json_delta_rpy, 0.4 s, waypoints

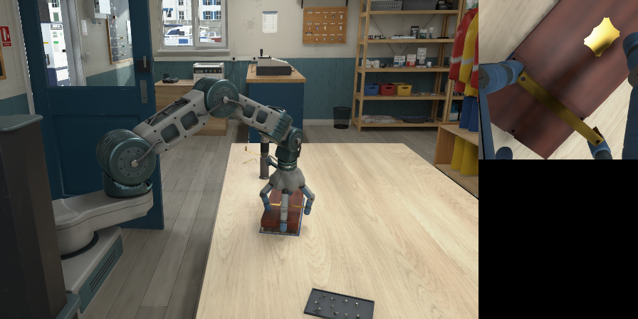R 529 -511 821, 21 -2 -98, -14 -99 -1, 105, tips 0 -60 157, 98 0 156, 0 64 158, -97 0 156. Base. Camera -715 -453 1374, 95 7 -30, 7 -100 -1

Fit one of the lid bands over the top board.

{"arm": {"position": {"x": 4.1, "y": 6.9, "z": -1.2}, "rotation": {"roll": -0.3, "pitch": 0.1, "yaw": 0.0}, "grip": 0.56, "thumb": {"thumb_x": 0.0, "thumb_y": 11.1, "thumb_z": -0.8}, "index": {"index_x": -0.1, "index_y": 0.0, "index_z": 0.1}, "middle": {"middle_x": 0.0, "middle_y": -19.9, "middle_z": -1.0}, "ring": {"ring_x": 0.1, "ring_y": 0.0, "ring_z": 0.1}}, "base": {"forward": -0.1, "left": 0.0, "turn_left": 0.0}}
